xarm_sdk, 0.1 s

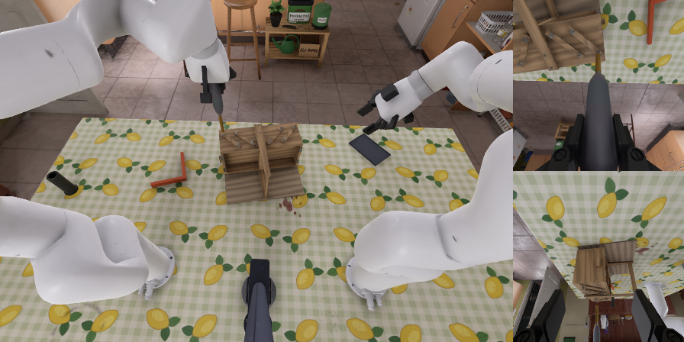R 480 -326 254, 0 57 -82, -100 -1 0, 75. L 485 147 367, 34 1 -94, -3 100 0, 32. Camera -89 3 796, 55 2 -83, 4 -100 0
right.set_servo_cartesian([480.4, -326.3, 253.7, 180.0, 34.9, -89.6])
right.set_gripper_position(714)
left.set_servo_cartesian([484.7, 147.0, 367.4, -179.8, 19.6, -178.4])
left.set_gripper_position(302)

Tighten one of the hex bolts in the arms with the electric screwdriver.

right.set_servo_cartesian([480.3, -326.3, 253.7, 180.0, 34.9, -89.6])
left.set_servo_cartesian([485.3, 146.7, 369.6, -179.8, 19.7, -178.3])
left.set_gripper_position(11)
